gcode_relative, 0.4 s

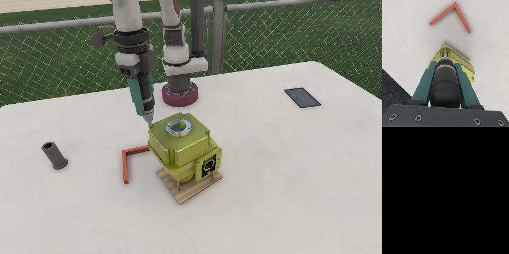R 421 -147 264, 3 -1 -100, -80 60 -3, 35. Camera 866 -125 561, -74 15 -65, 22 97 -4

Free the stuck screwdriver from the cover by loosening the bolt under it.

G91 G1 X-0.4 Y0.7 Z-2.0 A-0.8 B-0.3 C-0.3 S0.3
